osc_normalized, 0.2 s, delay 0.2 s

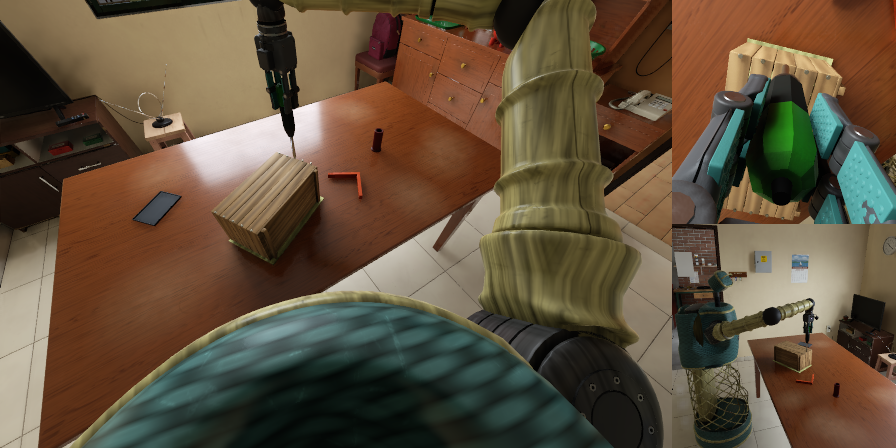R 786 -71 353, 1 1 -100, -75 -66 -1, 31. Base. Head -16 54. Camera 121 -21 676, 56 -17 -81, -28 -96 0

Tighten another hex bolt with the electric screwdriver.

[0.000, 0.000, -0.034, 0.000, 0.000, 0.000, 0.61, 0.000, 0.000, 0.000, 0.000, 0.000]
